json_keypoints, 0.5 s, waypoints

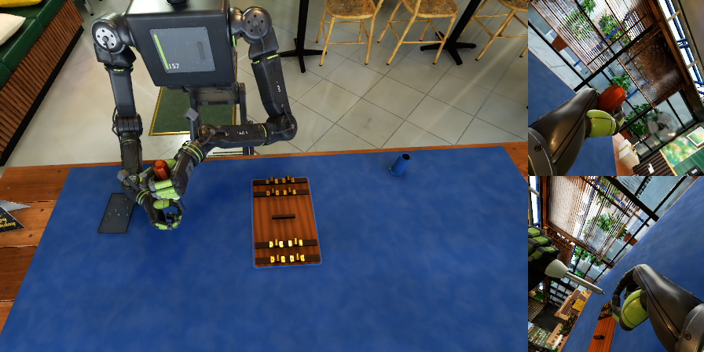R 537 -12 123, 7 100 7, 100 -7 -1, 0, tips 18 40 106, 19 51 107, 7 44 67, -10 41 59, -22 40 54. L 557 -59 319, 43 -90 9, -89 -44 -13, 0, tips 35 -64 102, 20 -37 68, 5 -36 68, -9 -32 64, -22 -30 62. Base. Camera 860 225 824, -53 0 -85, 4 100 -2
{"right": {"points": [529.0, -131.2, 115.6, 527.5, -11.0, 123.5, 547.5, -12.4, 123.4], "thumb": [17.9, 40.0, 105.5], "index": [19.4, 51.3, 106.9], "middle": [6.7, 43.8, 66.8], "ring": [-10.0, 41.0, 59.0], "little": [-21.5, 39.9, 53.7]}, "left": {"points": [504.7, 49.0, 308.2, 547.8, -63.0, 317.8, 565.6, -54.2, 320.3], "thumb": [35.1, -63.8, 102.4], "index": [19.9, -37.3, 68.3], "middle": [5.4, -35.9, 68.4], "ring": [-9.1, -31.8, 64.2], "little": [-21.6, -30.2, 61.9]}, "base": [0.0, 0.0, 0.000]}

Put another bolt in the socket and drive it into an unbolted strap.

{"right": {"points": [535.8, -152.1, 137.8, 526.6, -32.8, 123.8, 547.8, -33.0, 123.9], "thumb": [17.9, 35.0, 105.9], "index": [18.4, 58.8, 107.9], "middle": [5.7, 43.4, 73.0], "ring": [-10.0, 40.8, 63.6], "little": [-21.4, 39.7, 58.0]}, "left": {"points": [510.4, 141.6, 303.0, 561.7, 32.8, 309.9, 578.8, 42.9, 312.2], "thumb": [34.6, -65.7, 101.5], "index": [21.3, -47.3, 57.3], "middle": [5.1, -46.0, 58.5], "ring": [-11.1, -42.8, 52.2], "little": [-22.6, -40.2, 46.9]}, "base": [0.0, 0.1, 0.000]}
